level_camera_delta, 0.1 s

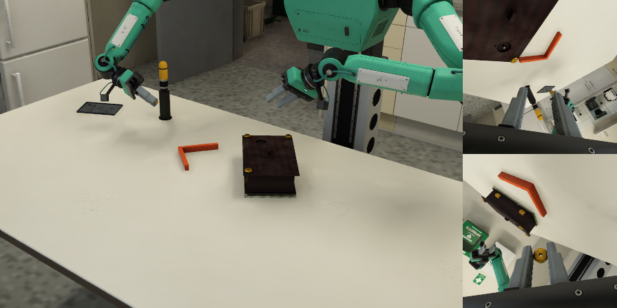R -256 734 1836, 79 42 -43, 0 71 70, 19. L 131 622 1564, -68 64 35, -73 -54 -42, 34. Base. Camera 860, 0 45 89, 100 -1 0

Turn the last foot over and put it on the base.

R533490463524501477481 L500500500500500500500
